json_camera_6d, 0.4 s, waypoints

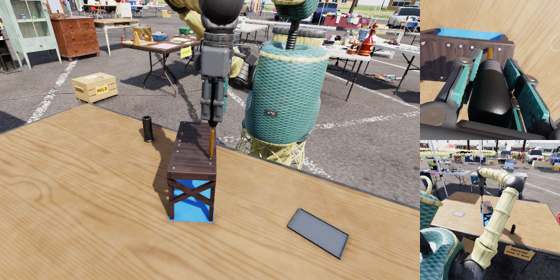R 9 -73 552, -5 85 53, -22 51 -83, 33. Base. Camera 564, 5 -85 -53
{"arm": {"position": [0.009, -0.073, 0.552], "rotation": [0.974, 0.160, -0.158, -0.219, 0.506, -0.834], "gripper": 0.033}, "base": [0.000, 0.000, 0.000]}

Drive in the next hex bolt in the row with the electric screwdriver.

{"arm": {"position": [0.009, -0.071, 0.555], "rotation": [0.974, 0.160, -0.159, -0.219, 0.505, -0.835], "gripper": 0.023}, "base": [0.000, 0.000, 0.000]}
